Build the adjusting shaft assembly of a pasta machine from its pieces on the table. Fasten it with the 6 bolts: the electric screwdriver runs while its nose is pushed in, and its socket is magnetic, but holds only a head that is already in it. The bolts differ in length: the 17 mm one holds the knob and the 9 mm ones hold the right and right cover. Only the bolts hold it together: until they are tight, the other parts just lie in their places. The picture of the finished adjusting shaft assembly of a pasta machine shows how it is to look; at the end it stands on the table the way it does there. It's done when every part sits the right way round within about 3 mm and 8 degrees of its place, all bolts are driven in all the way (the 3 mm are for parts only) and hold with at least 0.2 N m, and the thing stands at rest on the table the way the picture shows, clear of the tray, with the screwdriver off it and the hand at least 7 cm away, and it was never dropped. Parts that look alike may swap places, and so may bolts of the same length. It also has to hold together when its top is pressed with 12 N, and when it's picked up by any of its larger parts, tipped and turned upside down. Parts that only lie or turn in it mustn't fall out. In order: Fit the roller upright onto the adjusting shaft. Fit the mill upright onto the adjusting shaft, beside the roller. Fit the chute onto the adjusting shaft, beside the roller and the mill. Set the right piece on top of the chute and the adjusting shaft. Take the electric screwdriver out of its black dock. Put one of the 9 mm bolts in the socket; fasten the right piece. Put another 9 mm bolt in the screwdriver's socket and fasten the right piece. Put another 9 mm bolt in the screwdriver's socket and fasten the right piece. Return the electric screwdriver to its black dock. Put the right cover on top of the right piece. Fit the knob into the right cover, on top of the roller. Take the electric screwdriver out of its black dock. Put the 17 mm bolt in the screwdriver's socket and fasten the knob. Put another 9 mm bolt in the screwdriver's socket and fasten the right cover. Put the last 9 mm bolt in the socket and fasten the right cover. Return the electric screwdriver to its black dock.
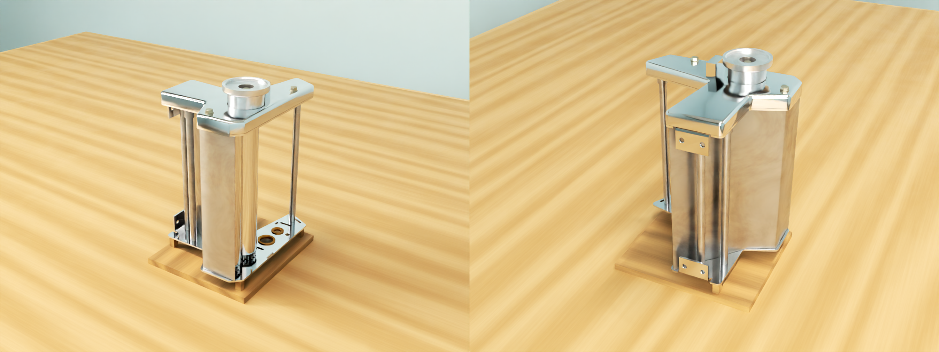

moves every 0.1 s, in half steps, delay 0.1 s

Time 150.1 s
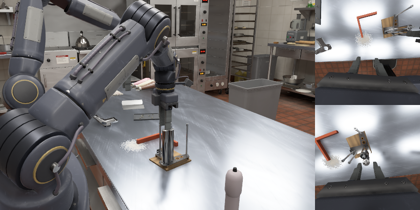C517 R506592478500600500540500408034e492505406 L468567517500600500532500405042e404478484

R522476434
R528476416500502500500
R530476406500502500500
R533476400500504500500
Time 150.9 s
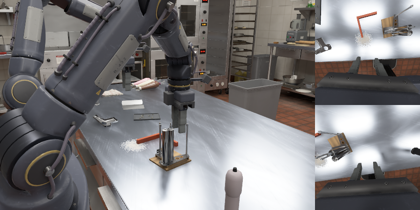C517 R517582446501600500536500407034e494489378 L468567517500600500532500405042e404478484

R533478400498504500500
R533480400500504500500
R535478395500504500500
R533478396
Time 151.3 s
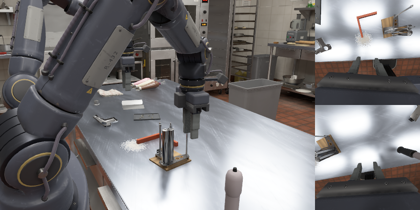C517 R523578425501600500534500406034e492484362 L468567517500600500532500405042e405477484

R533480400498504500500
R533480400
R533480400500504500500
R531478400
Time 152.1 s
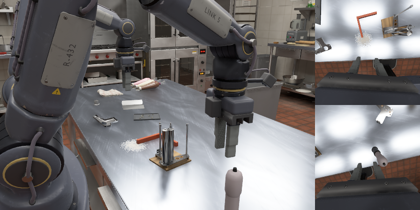C517 R537570383500600500529500404034e480478340 L468567517500600500532500405042e405477484

R521486430
R510492463498502500500 L498498500
R501496490
hold
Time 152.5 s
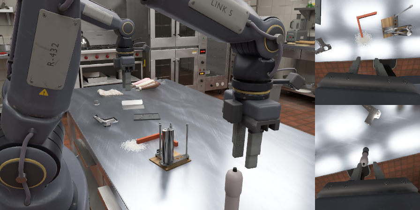C517 R541567369500600500528500404034e477478337 L469567517500600500532500405042e405477484

hold
R498500500
hold
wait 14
B500503500
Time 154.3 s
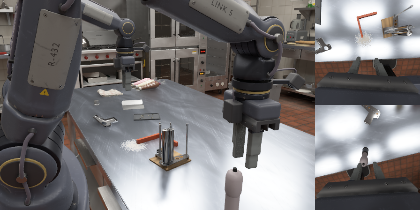C517 R541567369500600499528500404034e477478337 L469567517500600500532500405042e405477484

B500508500
B501515500
B502523500
B502530500
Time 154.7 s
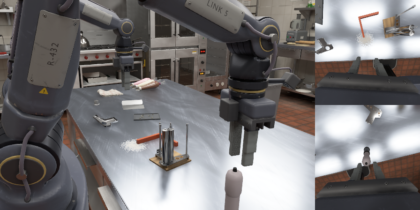C517 R540567373500600500528500404034e476478339 L467567520500600500532500405042e403477486

B502537500
B502543500
B502549500
B503555500
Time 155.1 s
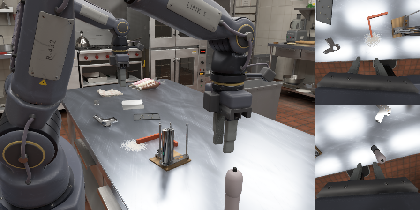C517 R534567387500600500528500404034e470478353 L461567535500600500532500405042e398477500

B503560500
B504563500
B504567500
B504572500
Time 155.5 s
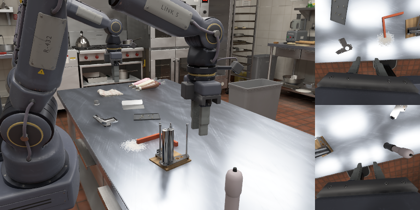C517 R524567410500600500528500404034e461478374 L451567558500600500532500405042e388477522

B504574500
B504576500
B504575500
B504577500
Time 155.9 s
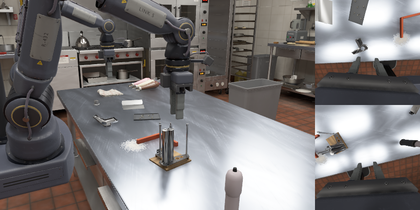C517 R512567439500600499528499404034e449478402 L439567586500600500532500405042e376477549

B504578501
B504577501
B504574500
B504571500
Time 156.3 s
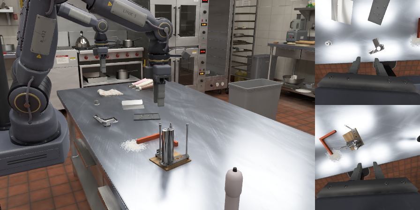C517 R499567468500600499528499404034e436478431 L426567615500600500532500405042e364477578

B504569500
B503565500
B503561500
B503555500
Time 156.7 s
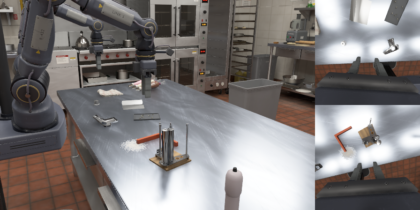C517 R488567494500600499528499404034e425478457 L415567641500600500532500405042e352477604

B503550500
B502544500
B502537500
B502531500
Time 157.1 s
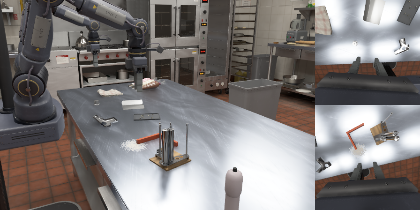C517 R480567512500600499528499404034e416478477 L407567659500600500532499405042e344477624

B502525500
B501517500
B500509500
hold
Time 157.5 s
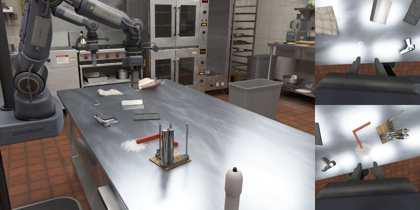C517 R476567520500600499528499404034e412478487 L403567668500600500532499405042e340477634

hold
hold
hold
hold
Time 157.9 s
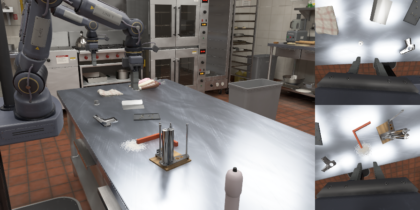C517 R476567520500600499528500404034e412478487 L403567667500600500532500405042e339477634

hold
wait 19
L500502500500500500475
L518520505498502500500
L539542513494502498500
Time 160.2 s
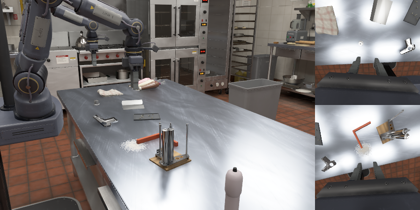C517 R476567520500600500528500404034e412478487 L404569668500600499532499405034e341478635

L557562520490504497500
L568572525488504497500
L572576525486506497500
L574578523486506495500
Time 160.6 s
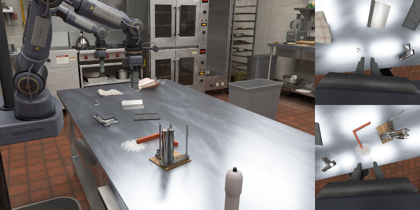C517 R476567520500600500528500404034e412478487 L416581672501600492530492405017e352484642

L572578523483506493500
L574578523483506493500
L574578525483508493500
L574576523483508493500
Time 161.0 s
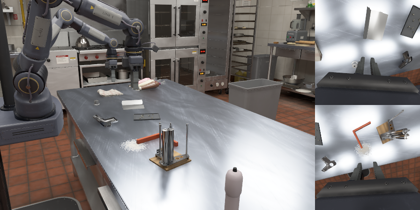C517 R476567520500600500528500404034e412478487 L431597677504598480525480405017e368499653

L574578523486506495500
L574576521486504495500
L567572518488504495500
L559570516490504495500
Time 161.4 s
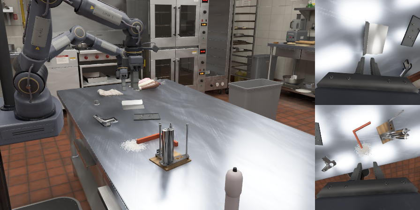C517 R476567520500600499528500404034e412478487 L448615682506595468519468407017e384529660

L540564505
L522556495498502496500
L507532491
hold
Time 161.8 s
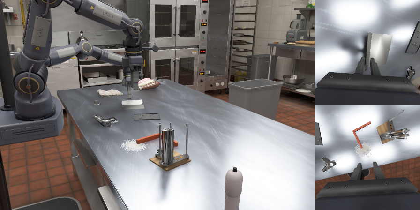C517 R476567520500600499528500404034e412478487 L454626682507593465517464408017e390543660

L500498500500500500500
hold
hold
hold
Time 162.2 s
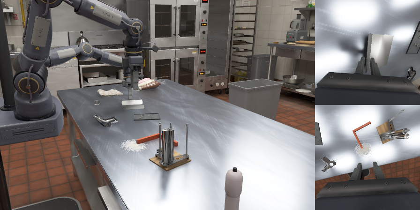C517 R476567520500600499528500404034e412478487 L454626682507593465517464408017e390545659

L498498498
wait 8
L498498498
hold
hold
hold
hold
L498506494
L499518490500498500500
L499522488
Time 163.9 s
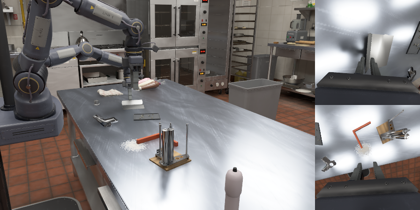C517 R476567520500600499528500404034e412478487 L454627681507593465517464408017e390545659

L499520490
L498512494
L498506496
hold
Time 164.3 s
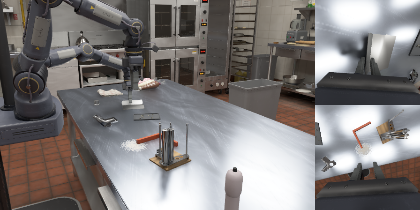C517 R476567520500600499528500404034e412478487 L455631680507593465518464408017e391546659

L498498498500500500483
hold
hold
hold
hold
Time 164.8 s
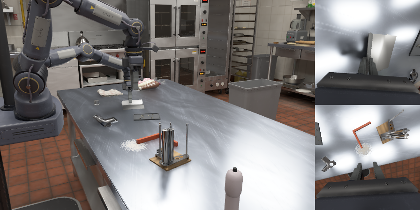C517 R476567520500600499528500404034e412478487 L455631680507593465518464409007e391546659

hold
hold
hold
hold
hold
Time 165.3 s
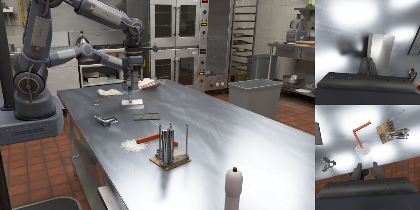C517 R476567520500600499528500404034e412478487 L455630680507593463518463409006e391547659

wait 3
R496502504502502502480 L498496500
R490514525507512510500 L498472500
R483524541509520517500 L496450494504502500500
R479526550512526523500 L493440484508506499500
R479524548512528523500 L486444467510510497500
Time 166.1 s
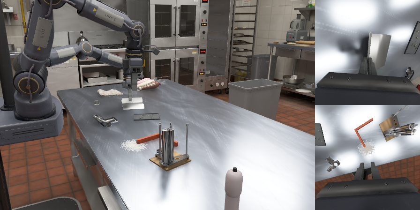C517 R475570524494600503521505402014e415479488 L455625679507593463518462409003e390542660

R479522544512528525500 L478446443514518497500
R481520541510526525500 L477444423514522495500
R483518539510526527500 L476448413514524495500
R483518539508526528500 L474456412514526495500
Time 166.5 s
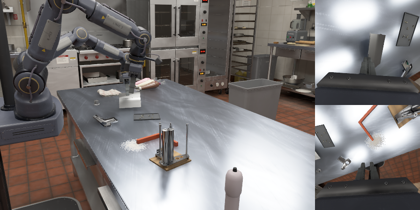C517 R471575534478597514500514401014e423483491 L451614669506595470507470405000e385521657

R483518539506526528500 L472456410514530495500
R484516537506524528500 L470458410514530497500
R484516535506524530500 L470458408514530497500
R484516535504524530500 L472460406514532497500
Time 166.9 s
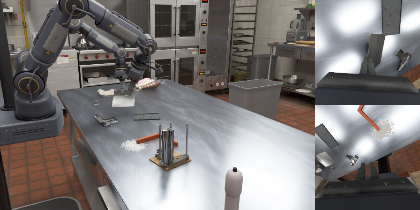C517 R468579542463590523479517404014e430487494 L446606651504598479487480403000e380504649

R484514535502524530500 L472460408514532499500
R484512535502522530500 L472460410514530499500
R484514533502522532500 L472460410514530499500
R484514533500522532500 L472462408514528501500
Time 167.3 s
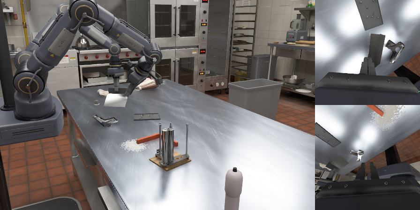C517 R465582549449580533460512409014e437493497 L440598632502599489466490407000e376492638

R484514533498520532500 L472462410512524501500
R484514535498518534500 L474464414510522501500
R484514535498518534500 L477470429506516502500
R486512535498518534500 L483478449504512502500
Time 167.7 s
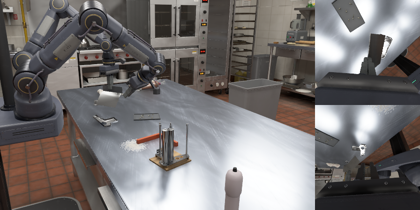C517 R462585556437567540446500416014e444500500 L435591614501600498449499414000e372485628

R484512535496516534500 L490488477
R484512535496514534500 L495494492
R484512537494514534500
R486512535494514534500
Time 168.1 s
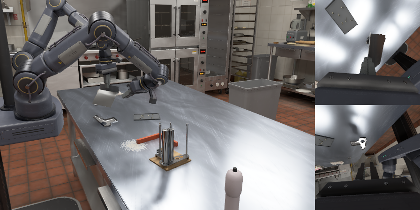C517 R460588564427551547439484423014e451509503 L432588607500600500445500416000e371483625

R484514535494512536500
R484514535494510536500
R484514537492508537500
R483512539492508537500
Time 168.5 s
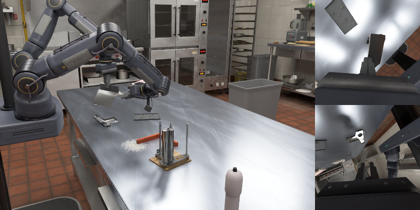C517 R457591572420531552440462430014e457521509 L433588607500600500445500416000e371483625

R483514541492506537500
R481516543492506537500
R477518546492504537500
R473514546494502532500
